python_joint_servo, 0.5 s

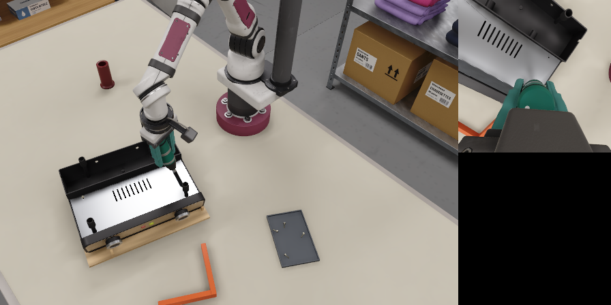R joints -19 25 100 -26 74 78, 355 99 174, -10 -13 -99, -97 -21 12, 35. Camera 692 694 970, -44 -48 -76, -75 66 1
arm.servo_j([-0.327, 0.434, 1.743, -0.459, 1.296, 1.366])
arm.gripper.move(0.035)

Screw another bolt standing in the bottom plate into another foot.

arm.servo_j([-0.539, 0.322, 1.929, -0.673, 1.125, 1.564])
arm.gripper.move(0.000)
